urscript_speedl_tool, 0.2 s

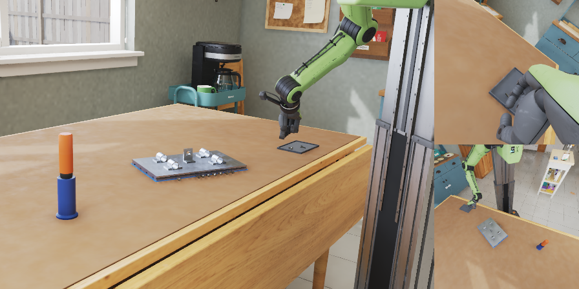R 250 412 1708, -5 100 7, 37 -4 93, 3, tips 18 34 106, 18 60 108, 6 43 74, -10 40 66. Base. Camera 466, 1 25 97, 100 -5 0

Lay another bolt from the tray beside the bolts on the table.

speedl(in_tool([-0.068, 0.174, 0.065, 0.03, 0.12, 0.10]), a=5)
rq_move(246)
set_thumb([0.000, 0.000, 0.000])
set_index([0.000, 0.000, 0.000])
set_middle([0.000, 0.000, 0.000])
set_ring([0.000, 0.000, 0.000])
set_base([0.000, 0.000, 0.00])
